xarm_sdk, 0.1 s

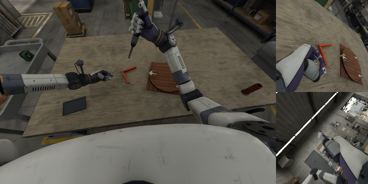R 527 -33 427, -54 76 38, 84 43 34, 0, tips 67 94 80, 22 35 63, 5 32 58, -11 29 54, -27 35 66. L 528 106 108, -12 -93 -35, -93 -2 37, 0, tips 18 -40 106, 19 -52 108, 6 -44 66, -10 -42 59, -21 -41 53. Base. Camera 116 -8 596, 49 -6 -87, -13 -99 0
right.set_servo_cartesian([527.4, -32.9, 426.9, 41.7, -59.7, -100.6])
right.set_gripper_position(0)
right.move_thumb(67.1, 94.1, 79.7)
right.move_index(22.5, 35.3, 63.4)
right.move_middle(5.4, 31.6, 58.5)
right.move_ring(-11.1, 28.5, 54.3)
right.move_little(-27.2, 35.3, 66.2)
left.set_servo_cartesian([527.8, 106.4, 108.3, 133.9, -59.3, -46.8])
left.set_gripper_position(0)
left.move_thumb(17.7, -39.8, 105.6)
left.move_index(19.1, -52.0, 107.7)
left.move_middle(6.3, -43.9, 66.3)
left.move_ring(-10.3, -41.7, 58.9)
left.move_little(-21.2, -40.9, 53.2)
base.move(0.0, 0.0, 0.0)

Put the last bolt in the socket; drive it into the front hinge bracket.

right.set_servo_cartesian([527.5, -33.2, 428.2, 42.0, -59.8, -101.0])
right.move_thumb(63.8, 96.0, 79.7)
right.move_index(22.5, 36.0, 60.9)
right.move_middle(4.7, 35.7, 56.4)
right.move_ring(-11.2, 31.4, 50.7)
right.move_little(-27.8, 36.6, 63.5)
left.set_servo_cartesian([542.3, 74.7, 112.7, 127.0, -66.4, -48.6])
left.move_thumb(17.5, -42.2, 104.4)
left.move_index(19.4, -49.8, 106.5)
left.move_middle(6.3, -43.9, 66.2)
left.move_ring(-10.4, -41.9, 58.7)
left.move_little(-20.8, -40.9, 53.1)
base.move(0.0, -0.2, 0.0)
